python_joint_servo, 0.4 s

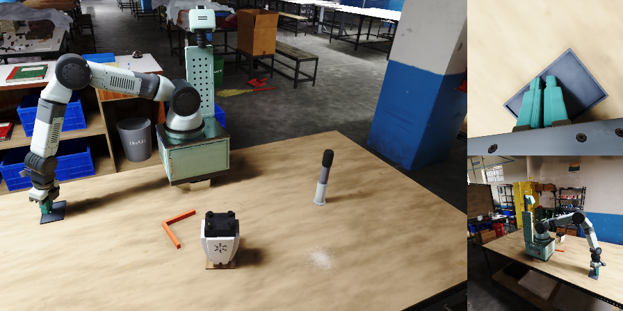R joints 88 63 5 94 -47 18 -100, 18 -578 18, -13 -20 -97, -84 54 0, 7. Camera 1102 -277 797, -79 33 -52, 38 93 1
arm.servo_j([1.544, 1.092, 0.092, 1.637, -0.814, 0.310, -1.747])
arm.gripper.move(0.007)

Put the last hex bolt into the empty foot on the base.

arm.servo_j([1.544, 1.075, 0.095, 1.650, -0.812, 0.315, -1.747])
arm.gripper.move(0.004)
